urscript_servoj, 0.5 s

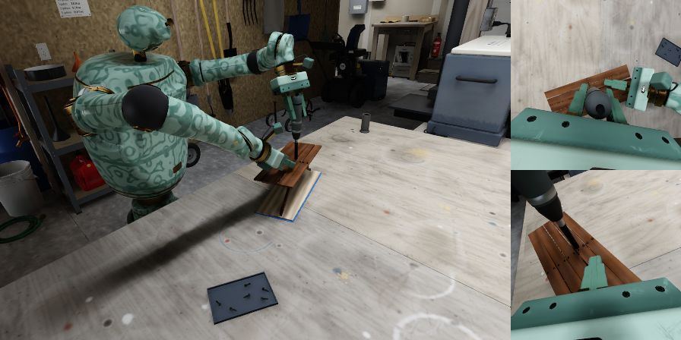R joints 118 26 -130 103 23 -18 -84, 597 -15 146, 52 62 -59, 77 -64 1, 0. L joints 107 21 -76 83 115 -102 55, 607 43 292, 31 -25 -92, -64 -77 0, 31. Torso joints 248. Base. Camera 782 -847 601, -30 82 -48, 95 31 -6
servoj([2.0656, 0.4483, -2.2776, 1.8027, 0.4043, -0.3130, -1.4661]) # right
rq_move(255) # right
servoj([1.8651, 0.3707, -1.3180, 1.4565, 2.0148, -1.7872, 0.9525]) # left
rq_move(183) # left
set_torso([0.248])
set_base([0.000, 0.000, 0.0000])

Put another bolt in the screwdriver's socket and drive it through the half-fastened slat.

servoj([2.0655, 0.4471, -2.2778, 1.8018, 0.4047, -0.3130, -1.4659]) # right
servoj([1.8597, 0.3786, -1.3173, 1.4658, 2.0090, -1.7820, 0.9512]) # left
rq_move(255) # left
set_base([0.000, 0.000, -0.0001])
